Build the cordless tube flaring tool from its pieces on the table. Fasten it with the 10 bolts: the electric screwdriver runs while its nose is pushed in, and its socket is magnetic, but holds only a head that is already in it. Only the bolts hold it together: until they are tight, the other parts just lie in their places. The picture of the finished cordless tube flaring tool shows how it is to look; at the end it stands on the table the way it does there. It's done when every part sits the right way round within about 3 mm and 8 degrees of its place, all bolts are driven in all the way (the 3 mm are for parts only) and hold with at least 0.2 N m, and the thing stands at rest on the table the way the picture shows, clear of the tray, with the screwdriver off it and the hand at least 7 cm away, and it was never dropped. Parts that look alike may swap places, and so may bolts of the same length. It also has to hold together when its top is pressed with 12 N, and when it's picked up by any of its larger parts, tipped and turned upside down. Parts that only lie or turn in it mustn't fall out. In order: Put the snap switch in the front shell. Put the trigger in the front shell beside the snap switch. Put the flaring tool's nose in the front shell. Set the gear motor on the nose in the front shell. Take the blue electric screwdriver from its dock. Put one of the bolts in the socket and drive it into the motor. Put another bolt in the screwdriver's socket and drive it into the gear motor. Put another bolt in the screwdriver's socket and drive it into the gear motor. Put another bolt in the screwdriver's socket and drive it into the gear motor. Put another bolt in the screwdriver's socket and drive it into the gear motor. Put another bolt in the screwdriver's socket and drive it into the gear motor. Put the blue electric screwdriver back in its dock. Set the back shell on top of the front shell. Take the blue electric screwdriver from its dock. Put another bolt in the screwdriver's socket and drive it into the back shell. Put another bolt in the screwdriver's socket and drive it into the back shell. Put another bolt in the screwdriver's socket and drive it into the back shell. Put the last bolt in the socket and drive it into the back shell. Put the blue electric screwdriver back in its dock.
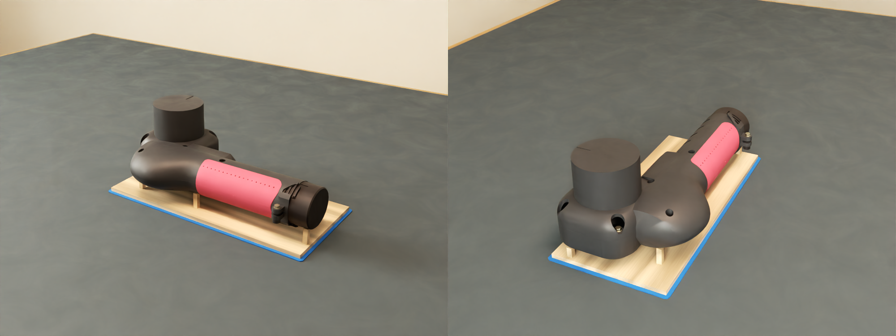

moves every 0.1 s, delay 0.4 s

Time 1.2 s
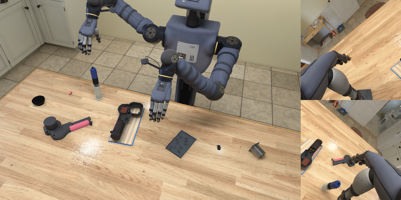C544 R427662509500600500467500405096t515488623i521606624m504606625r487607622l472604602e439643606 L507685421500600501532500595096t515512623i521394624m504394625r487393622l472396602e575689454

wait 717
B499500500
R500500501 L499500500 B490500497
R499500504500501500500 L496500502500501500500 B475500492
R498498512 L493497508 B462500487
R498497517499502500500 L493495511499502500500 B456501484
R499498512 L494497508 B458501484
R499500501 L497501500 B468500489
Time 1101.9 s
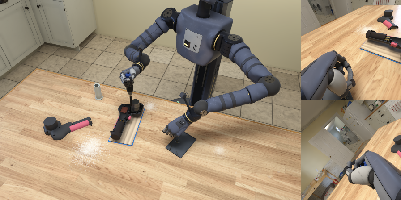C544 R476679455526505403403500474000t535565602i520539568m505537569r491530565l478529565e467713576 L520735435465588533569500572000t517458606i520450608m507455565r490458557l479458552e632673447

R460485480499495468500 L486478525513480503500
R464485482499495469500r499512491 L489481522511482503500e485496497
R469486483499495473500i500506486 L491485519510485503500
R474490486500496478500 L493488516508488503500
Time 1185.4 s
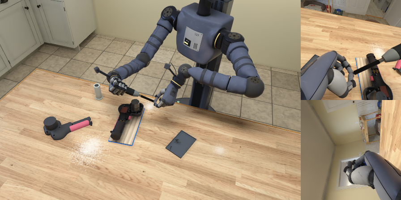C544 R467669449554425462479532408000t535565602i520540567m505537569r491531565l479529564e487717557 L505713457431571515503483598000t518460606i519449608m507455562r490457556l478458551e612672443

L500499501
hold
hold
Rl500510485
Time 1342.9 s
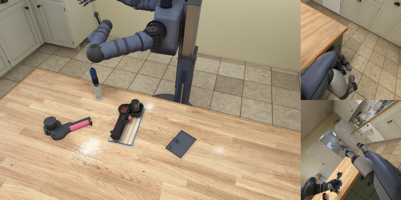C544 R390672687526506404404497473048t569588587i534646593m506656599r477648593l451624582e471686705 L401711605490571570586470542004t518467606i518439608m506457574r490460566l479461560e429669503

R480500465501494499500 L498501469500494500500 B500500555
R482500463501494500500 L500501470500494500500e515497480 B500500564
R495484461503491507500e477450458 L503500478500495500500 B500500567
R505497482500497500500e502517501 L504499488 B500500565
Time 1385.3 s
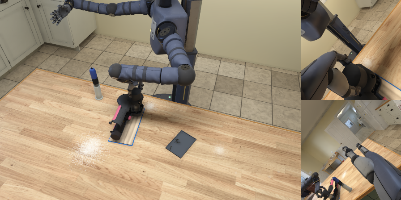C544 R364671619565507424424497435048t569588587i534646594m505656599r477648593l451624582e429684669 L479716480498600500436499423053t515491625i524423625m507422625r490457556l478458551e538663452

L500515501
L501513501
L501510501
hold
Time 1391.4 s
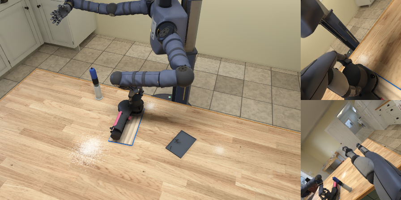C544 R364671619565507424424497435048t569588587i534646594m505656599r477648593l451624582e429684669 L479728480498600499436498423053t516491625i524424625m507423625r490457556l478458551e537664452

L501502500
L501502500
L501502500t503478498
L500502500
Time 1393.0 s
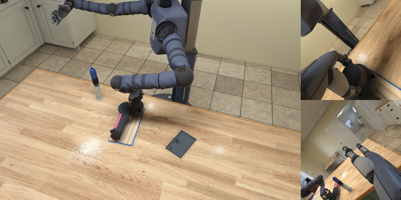C544 R364671619565507424424497435048t569588587i534646594m505656599r477648593l451624582e429684669 L479732480498600502437500423053t515491625i524423625m507422625r490457556l478458551e536665451

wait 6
Lm499512496
hold
Lt503478497
hold
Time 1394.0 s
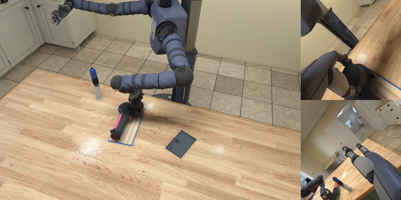C544 R364671619565507424424497435048t569588587i534646594m505656599r477648593l451624582e429684669 L479732480498600501437500423053t515490625i524423625m507422625r490457556l478458551e536665451

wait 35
Li498511498
hold
hold
hold
hold
hold
hold
hold
Lt503479498
hold
hold
hold
hold
hold
hold
hold
hold
hold
hold
hold
hold
hold
hold
hold
L500500499
hold
hold
Lm501513496
L499500498
hold
Li499512498
Lt502479498
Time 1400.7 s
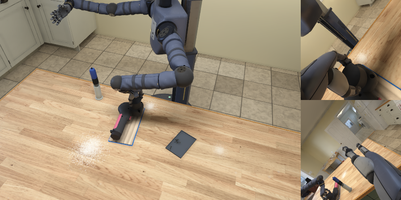C544 R364671619565507424424497435048t569588587i534646594m505656599r477648593l451624582e429684669 L479732480498600501437500423053t515490625i523423625m506422625r490457556l478458551e536665451

hold
hold
L500500499
hold
hold
hold
hold
hold
hold
hold
hold
hold
hold
hold
hold
hold
hold
hold
Lt503479497
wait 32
L499501498
Lt503479498
L499501498t503480498
hold
L499501498
hold
hold
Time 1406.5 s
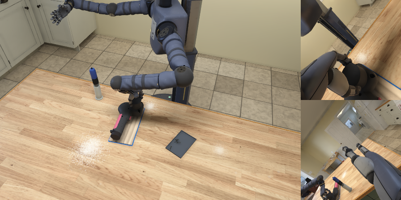C544 R364671619565507424424497435048t569588587i534646594m505656599r477648593l451624582e429684669 L479733480498600501437500423053t515489625i524422625m507421625r490457556l478458551e536665451

hold
hold
hold
hold
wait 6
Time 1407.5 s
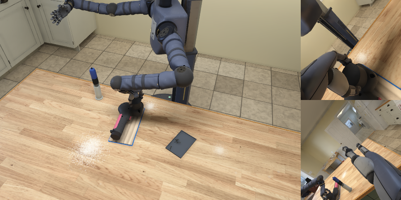C544 R364671619565507424424497435048t569588587i534646594m505656599r477648593l451624582e429684669 L479733480498600501437499423053t515489625i524422625m507421625r490457556l478458551e536665451

hold
hold
hold
hold
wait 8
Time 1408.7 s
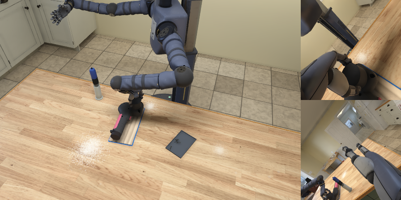C544 R364671619565507424424497435048t569588587i534646594m505656599r477648593l451624582e429684669 L479733480498600501437499423053t515489625i524422625m507421625r490457556l478458551e536665451

hold
hold
hold
hold
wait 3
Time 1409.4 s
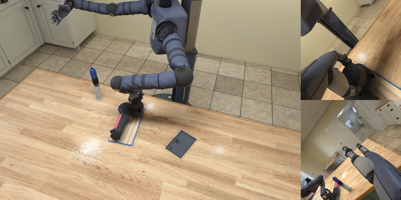C544 R364671619565507424424497435048t569588587i534646594m505656599r477648593l451624582e429684669 L479733480498600501437499423053t515489625i524422625m507421625r490457556l478458551e536665451

hold
hold
hold
hold
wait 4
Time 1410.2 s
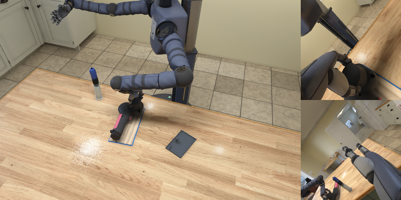C544 R364671619565507424424497435048t569588587i534646594m505656599r477648593l451624582e429684669 L479733480498600501437499423053t515489625i524422625m507421625r490457556l478458551e536665451

hold
hold
hold
hold
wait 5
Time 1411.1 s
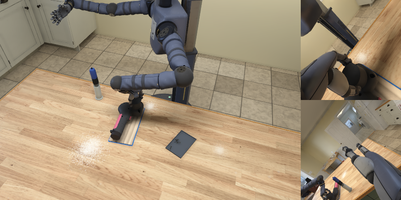C544 R364671619565507424424497435048t569588587i534646594m505656599r477648593l451624582e429684669 L479733480498600501437499423053t515489625i524422625m507421625r490457556l478458551e536665451

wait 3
L500501498t502486499i499509499m500510498
Lt501496500i500503500m500503500
Lt500501500i500499500m500499500
Lt499503500i500497500m500498500
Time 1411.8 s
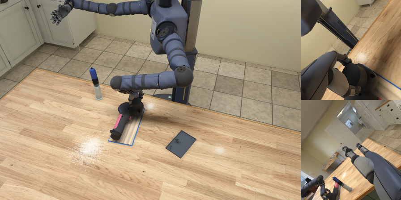C544 R364671619565507424424497435048t569588587i534646594m505656599r477648593l451624582e429684669 L479733480498600501437499423053t515489625i524422625m507421625r490457556l478458551e536665451

Lt500504500i500497500m500496500
Lt500505500i500495500m500495500r500500501
Lt500511500i500485500m500486500r500502504l500501504
Lt499510500i500485500m500486500r500503506l501502506
L500500501r500503507l501502507
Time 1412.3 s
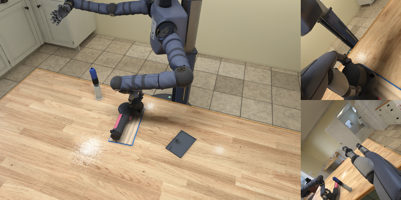C544 R364671619565507424424497435048t569588587i534646594m505656599r477648593l451624582e429684669 L479733479498600501437499422056t516491625i524420625m506419625r490456556l478458551e536665451

Lr500501506
Lr500500504l500501503
L500500500l500500502
Lr500500501
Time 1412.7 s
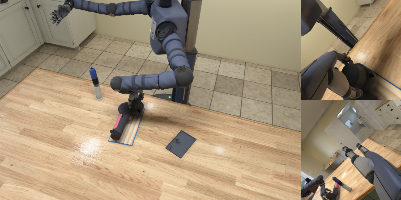C544 R364671619565507424424497435048t569588587i534646594m505656599r477648593l451624582e429684669 L479733479498600501437499422079t515501625i524406626m507407626r490458559l478460554e536665451

hold
Lr500500501
hold
hold
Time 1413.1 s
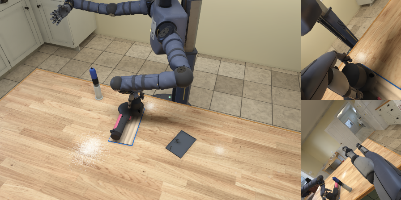C544 R364671619565507424424497435048t569588587i534646594m505656599r477648593l451624582e429684669 L479733479498600501437499422085t515503625i524403626m507403625r490460565l479461559e536665451

hold
L500498500
L500494500
L500490500
L500488501
L500488502
L500490501
L500492500
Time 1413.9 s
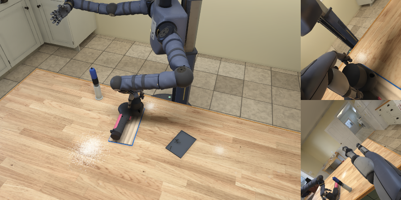C544 R364671619565507424424497435048t569588587i534646594m505656599r477648593l451624582e429684669 L479731479497600501437499423085t515503625i524403626m507403625r490460566l479461560e536665451

hold
hold
hold
hold
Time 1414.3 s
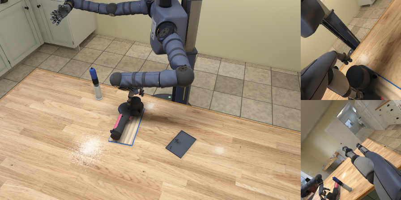C544 R364671619565507424424497435048t569588587i534646594m505656599r477648593l451624582e429684669 L479727479497600501437499422085t515503625i524403626m507403625r490460566l479461560e537664452

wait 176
L500496500
L500490500
L500484500
L500479500
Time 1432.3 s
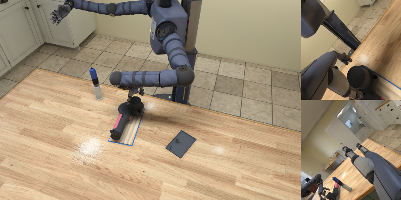C544 R364671619565507424424497435048t569588587i534646594m505656599r477648593l451624582e429684669 L479726479498600501437499422085t515503625i524403626m507403625r490460566l479461560e537664452

L501478500
L501479500
L500483499
L500487499
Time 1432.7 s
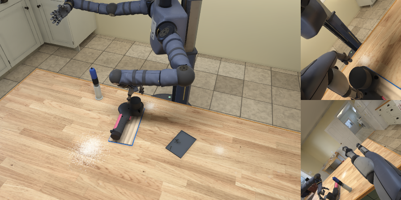C544 R364671619565507424424497435048t569588587i534646594m505656599r477648593l451624582e429684669 L478721479497600501437499423085t515503625i524403626m507403625r490460566l479461560e538663452

L500493499
hold
hold
hold
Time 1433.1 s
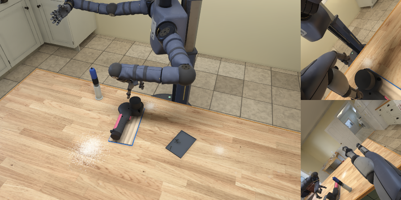C544 R364671619565507424424497435048t569588587i534646594m505656599r477648593l451624582e429684669 L479713479497600501437499423085t515503625i524403626m507403625r490460566l479461560e538663452

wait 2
B499500499
R501500503 L498500502 B494500493
R503500511500502500500 L493500504500502500500 B486500482
R506499522500504500500 L488499508500504500500 B476501469
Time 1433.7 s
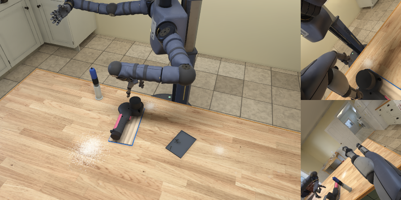C544 R364671619565507424424497435048t569588587i534646594m505656599r477648593l451624582e429684669 L479711479498600501437499422085t515503625i524403626m507403625r490460566l479461560e538663452

R509498530500505500500 L485498512499505501500 B467501458
R510498532500505500500 L485498514499505501500 B460502450
R511499527500504500500 L487499513500504500500 B454502441
R510499523500504501500 L488500511500504500500 B448503435
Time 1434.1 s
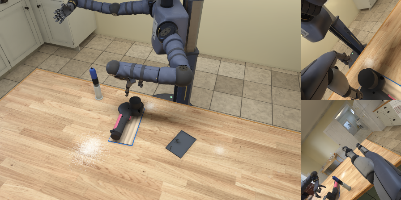C544 R370672628561507421421498439048t569588587i534646594m505656599r477648593l451624582e435685673 L476712482498600502433500426085t515503625i524403626m507403625r490460566l479461560e536664452

R510499518500503501500 L490500510500503500500 B444504430
R511498516500503500500 L493499509500503500500 B441504425
R509499512 L495499508e490501504 B440504425
R505500505500501500500 L497500504500501501500 B440504425
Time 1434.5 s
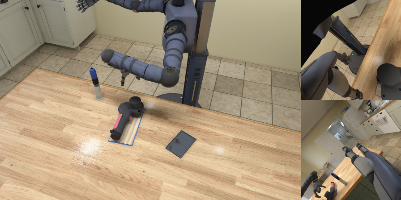C544 R401672668540507409409498459048t569588587i534646594m505656599r477648593l451624582e472689697 L471711502498600502417500444085t515503625i524403626m507403625r490460566l479461560e521669456

R502499500 B441504426
R499500497 L500501498 B443504429
R495499495500499500500 L502500496500499500500 B448504435
R491500492500498500500 L503500492500498500500 B453503442
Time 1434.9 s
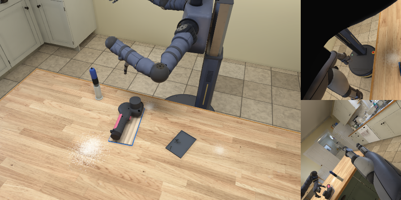C544 R453671704515507401401497485048t569588587i534646594m505656599r477648593l451624582e528690713 L476711524499600502405499468085t515503625i524403626m507403625r490460566l479461560e510672467

R485500488500497500500 L502501487500497500500 B460502451
R480500485500496500500 L502501483501497499500 B467502460
R478500485500496500500 L502501483501496499500 B476501470
R476501485500496500500 L504501482500496500500 B485501482
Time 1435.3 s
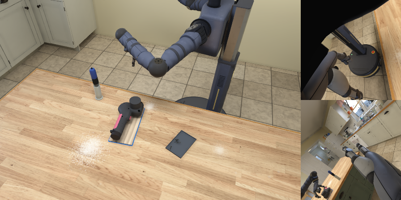C544 R507671719492507401400497508048t569588587i534646594m505656599r477648593l451624582e589690711 L489711540498600502401499490085t515503625i524403626m507403625r490460566l479461560e510671477

R473502484500495499500 L504501480500496500500 B493501492
R475501485500496499500 L503501482500495500500e517491486
R481500488500497500500 L503501486500496499500
R490500493500498500500 L503500492
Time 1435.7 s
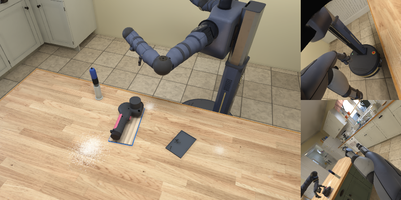C544 R521671716488507401401497511048t569588587i534646594m505656599r477648593l451624582e602688704 L497711537499600503400499494085t515503625i524403626m507403625r490460566l479461560e516666475

R497499498 L502499497
R499501500 L502499499
R499500499
L500500499500499500500
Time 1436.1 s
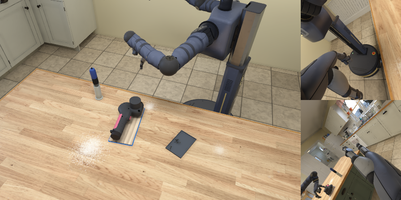C544 R514671711493507400400497507048t569588587i534646594m505656599r477648593l451624582e596686702 L498711531499600503401500489085t515503625i524403626m507403625r490460566l479461560e522664470

R499500499
L501500499
R501500500 L500500500 B500500500
hold
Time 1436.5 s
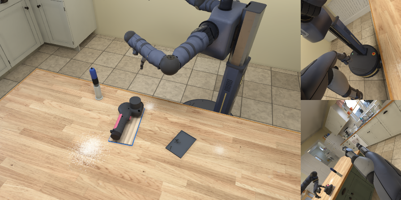C544 R514671711493507400400497507048t569588587i534646594m505656599r477648593l451624582e595685701 L499711531499600503401500488085t515503625i524403626m507403625r490460566l479461560e523663470

B500500502
R497500498500499500500 L501499497500499500500 B500500508
R491500493500498500500 L503500492500498500500 B500500518
R484499487500497500500 L506500486500497500500 B500500529
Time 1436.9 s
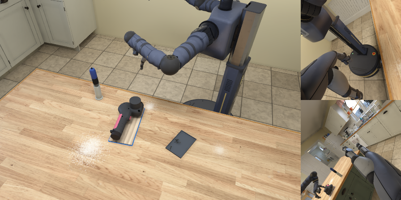C544 R514671711493507400400497507048t569588587i534646594m505656599r477648593l451624582e595685701 L499711531499600503401500488085t515503625i524403626m507403625r490460566l479461560e523663470

R480498483500496500500 L507500483500496500500 B500500539
R480499481500495500500 L508500483500496500500 B500500547
R483500482501496500500 L508500484500496500500 B500500554
R486500484501497500500 L508500486500496500500 B500500561
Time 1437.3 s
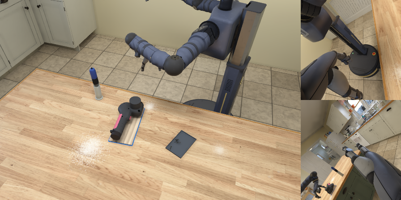C544 R504671703501507400400497499048t569588587i534646594m505656599r477648593l451624582e585683698 L503711522499600502402499481085t515503625i524403626m507403625r490460566l479461560e531660463

R490499484500497500500 L509500488501497500500 B500500567
R500497479500497500500 L509500490500497500500 B499500572
R495484475504494506500e485470480 L508500492500497500500 B499500575
R494486482 L507499494e510497500 B500500578
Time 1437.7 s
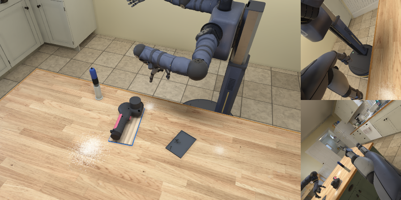C544 R481671679520507402402498480048t569588587i534646594m505656599r477648593l451624582e564677689 L514711501498600502407499462085t515503625i524403626m507403625r490460566l479461560e551656452

R513503483499497497500e514540512 L505500495500499500500 B500500580
R500515496 L503501496 B499500579
R501498494500497501500e495475487 B499500577
R515499503499500498500e514539521 L500498503 B500500575
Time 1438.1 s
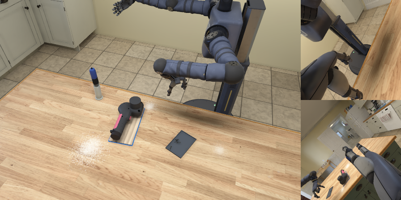C544 R460668639545510411411494454048t569588587i534646594m505656599r477648593l451624582e537674670 L537711478498600502421499439085t515503625i524403626m507403625r490460566l479461560e585651441

R500508508499502496500 L498501500 B500500571
R496515515500503494500 L494501502500501500500 B499500565
R502500516500503499500 L491499504500502500500 B499500559
R500488510500500507500e499475497 L490499504500503500500 B500500551
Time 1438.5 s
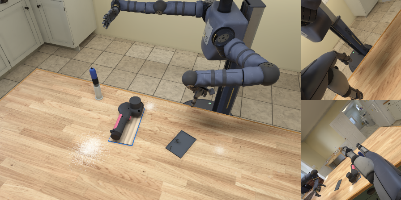C544 R450667591569511428428494430048t569588587i534646594m506656599r477648593l451624582e512671639 L567711459497600501441499420085t515503625i524403626m507403625r490460566l479461560e627651439

R491502519499504500500e498484502 L488499505500503500500e487510493 B500500543
R496510519500504496500 L486502503500503500500 B499500534
R497512525501504497500i500500499 L483501503500504500500 B499500525
R498498528499504500500 L482497506499504500500 B500500516
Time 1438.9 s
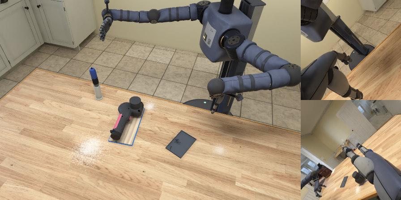C544 R448671569578509438438497422048t569588587i534646594m505656599r477648593l451624582e504677628 L584711453497600501453500412085t515503625i524403626m507403625r490460566l479461560e645653441

R498501528500505499500 L483499506499504500500 B502500507
R499501520 L487500504500503500500 B510501512
R499501501500500500500 L498501500 B524501528
R499502476500496500500 L511502495500497500500 B537502543
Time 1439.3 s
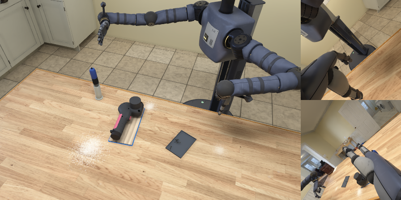C544 R446671562580507440440497420048t569588587i534645593m505656599r477648593l451624582e499681623 L589711452497600501456499410085t515503625i524403626m507403625r490460566l479461560e653658440

R500502467500495500500 L517503493501495500500 B544502549
R503501474500496500500 L515501496501496500500 B544502549
B537501541
R500498510500501500500 L497498503500501500500 B524501528
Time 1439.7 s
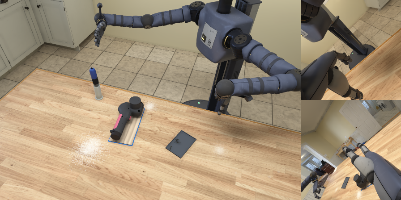C544 R439671545585507447447497415048t569588587i534646593m505656599r477648593l451624582e486681609 L591711447497600500464499407085t515503625i524403626m507403625r490460566l479461560e656658440

R495498526500504500500 L485498503500504500500
R493498534500506500500e497524536 L479498503499505500500
R495499531500505500500 L482498503499505500500
R498500516 L489499501
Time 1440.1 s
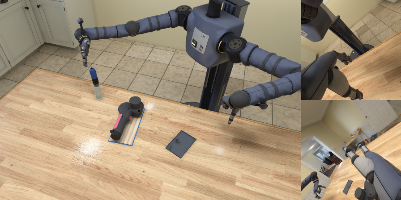C544 R431671511592507461461497408048t569588587i534646593m505656599r477648593l451624582e471676583 L596712438497600501478500402085t515503625i524403626m507403625r490460566l479461560e661656443

R499500502500501500500
R500500499
L500500500
R500499504 L498499502
